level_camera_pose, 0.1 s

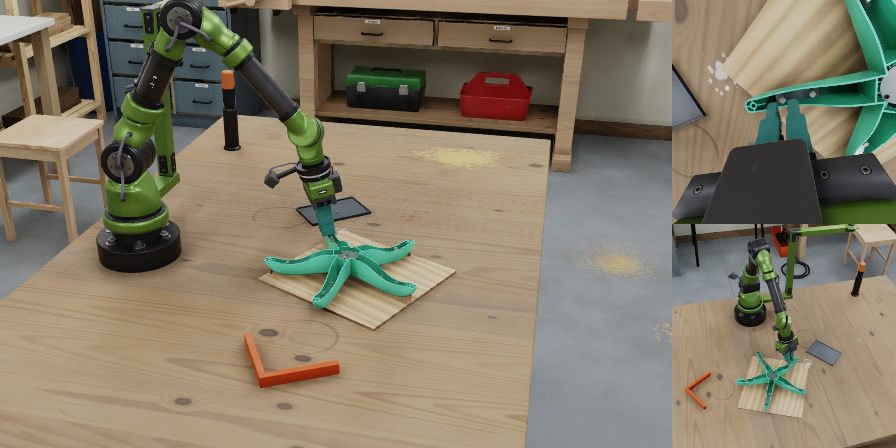R -24 751 1537, 17 98 9, 23 4 -97, 10. Camera 809, 0 44 90, 100 1 0
R494688634517598509523504403010

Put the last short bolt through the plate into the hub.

R494686634507600505519503402032
